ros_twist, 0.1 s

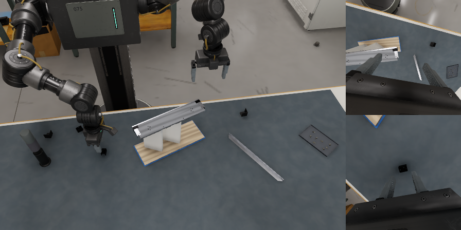R 546 -45 68, 0 0 -100, 98 -21 0, 44. L 455 419 314, 0 0 -100, 0 100 0, 110. Base. Camera 1236 157 1099, -61 10 -78, 15 99 1

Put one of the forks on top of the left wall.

right_twist: {linear: {x: 0.002, y: 0.001, z: -0.042}, angular: {x: 0.00, y: 0.00, z: 0.00}}
right_gripper: {position: 0.044}
left_twist: {linear: {x: 0.000, y: 0.000, z: 0.000}, angular: {x: 0.00, y: 0.00, z: 0.00}}
left_gripper: {position: 0.110}
cmd_vel: {linear: {x: 0.000, y: 0.000}, angular: {z: 0.00}}
